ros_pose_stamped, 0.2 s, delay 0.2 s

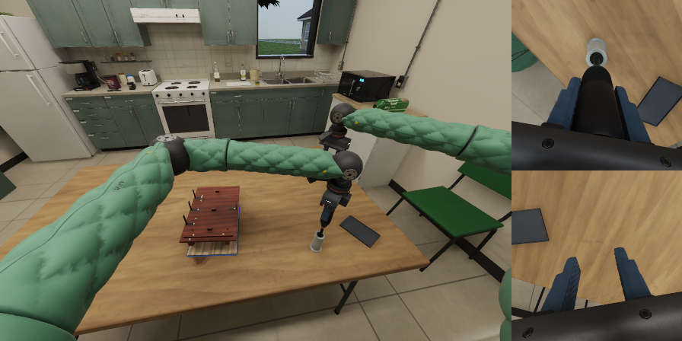R 762 -457 1043, 0 0 -100, 82 57 0, 40. L 524 -342 984, 0 0 -100, 64 -77 0, 36. Base. Camera 150 -22 1491, 79 -13 -60, -16 -99 0
right_pose: {position: {x: 0.7621, y: -0.4569, z: 1.0425}, orientation: {x: -0.462, y: -0.887, z: 0.001, w: 0.001}}
right_gripper: {position: 0.0397}
left_pose: {position: {x: 0.5241, y: -0.3425, z: 0.9839}, orientation: {x: -0.941, y: -0.340, z: -0.002, w: 0.002}}
left_gripper: {position: 0.0360}
base: {forward: 0.0000, left: 0.0000, turn_left: 0.000}

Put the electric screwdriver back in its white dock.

left_pose: {position: {x: 0.5239, y: -0.3415, z: 0.9291}, orientation: {x: -0.941, y: -0.340, z: -0.003, w: 0.002}}
left_gripper: {position: 0.0261}
